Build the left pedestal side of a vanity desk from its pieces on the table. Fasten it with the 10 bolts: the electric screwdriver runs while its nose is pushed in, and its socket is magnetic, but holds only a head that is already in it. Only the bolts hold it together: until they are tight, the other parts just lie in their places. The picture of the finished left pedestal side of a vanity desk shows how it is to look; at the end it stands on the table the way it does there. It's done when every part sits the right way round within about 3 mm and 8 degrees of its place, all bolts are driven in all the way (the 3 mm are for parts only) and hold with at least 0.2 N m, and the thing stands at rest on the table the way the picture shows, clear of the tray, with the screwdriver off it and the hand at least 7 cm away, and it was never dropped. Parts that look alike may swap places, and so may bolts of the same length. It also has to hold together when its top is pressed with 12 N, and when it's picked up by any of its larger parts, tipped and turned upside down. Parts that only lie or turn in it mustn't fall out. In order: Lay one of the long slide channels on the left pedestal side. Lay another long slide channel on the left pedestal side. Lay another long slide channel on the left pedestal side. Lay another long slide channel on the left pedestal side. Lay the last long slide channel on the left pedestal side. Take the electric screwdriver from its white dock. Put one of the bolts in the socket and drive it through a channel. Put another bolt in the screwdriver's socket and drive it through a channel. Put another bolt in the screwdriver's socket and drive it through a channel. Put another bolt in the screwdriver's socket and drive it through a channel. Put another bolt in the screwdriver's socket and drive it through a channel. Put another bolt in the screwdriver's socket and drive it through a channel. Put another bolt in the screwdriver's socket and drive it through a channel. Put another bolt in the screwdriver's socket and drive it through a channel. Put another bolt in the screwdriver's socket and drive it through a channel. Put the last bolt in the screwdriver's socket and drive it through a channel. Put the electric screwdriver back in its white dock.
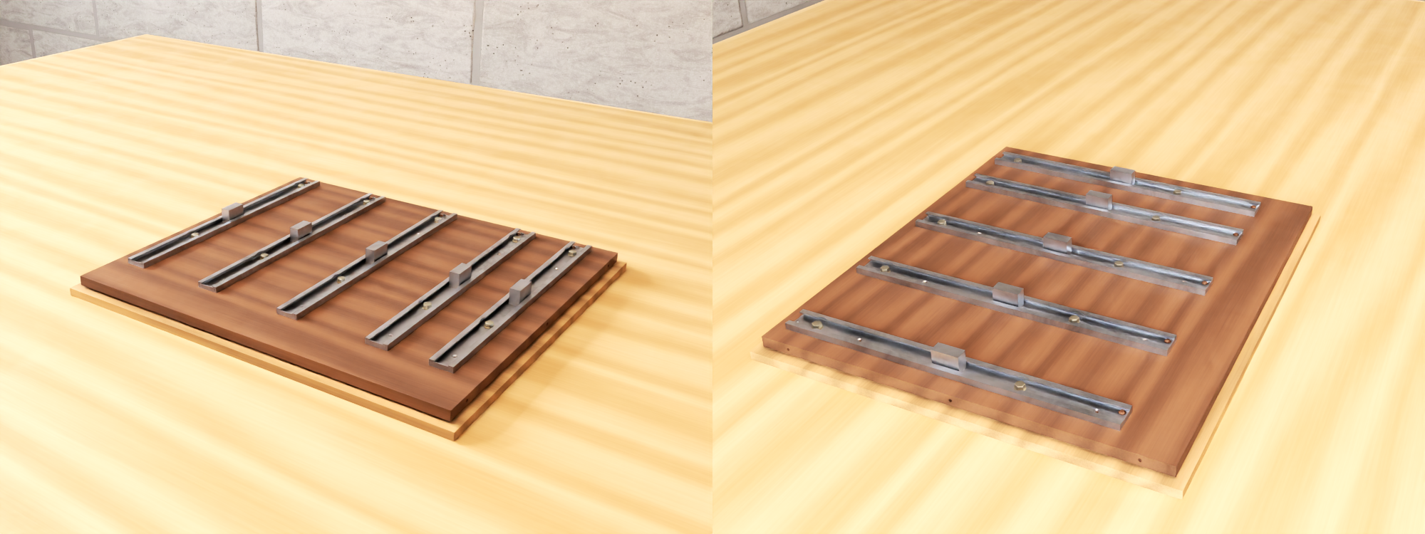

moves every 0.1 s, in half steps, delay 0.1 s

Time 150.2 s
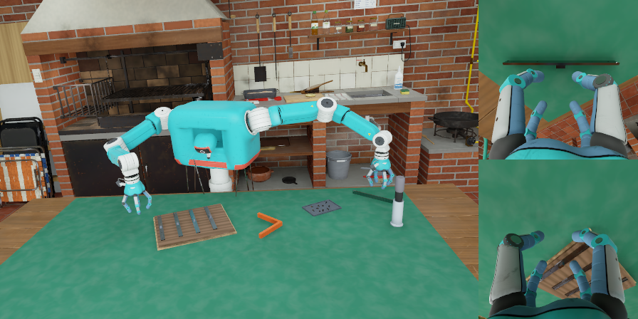C520 R378672603503600500596497527060t500463623i536500623m500537623r464500623e343622667 L652679638500600500400500496059t500537623i537500623m500464623r463500623e597596675

R408476544499500502500
R407480541
R410478540501500503500
R420478540
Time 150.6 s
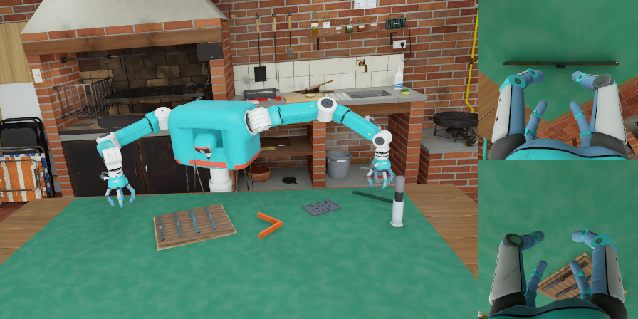C520 R357667612502600499596499527060t500463623i537500623m500537623r463500623e331619680 L652679638500600500400500496059t500537623i537500623m500464623r463500623e597596675

R439482531
R461488521
R482492508
hold
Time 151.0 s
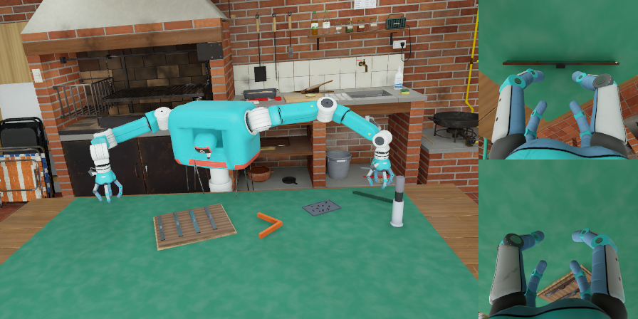C520 R344664619501600500596499527060t500463623i537500623m500537623r463500623e325616689 L652679638500600500400500496059t500537623i537500623m500464623r463500623e597595675

R500496500
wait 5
L499496502
R500494500e496508498 Le498508506
Re494516498 L502496501
